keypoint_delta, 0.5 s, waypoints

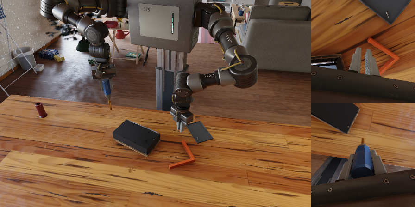R -257 625 922, 0 100 1, -98 0 -22, 34. L 114 791 795, -1 100 0, 63 0 -78, 11. Base. Camera 892, -1 62 78, 100 2 0

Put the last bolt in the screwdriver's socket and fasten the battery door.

R554497492465501480535500520 L594529526510500515490500485 B500500500
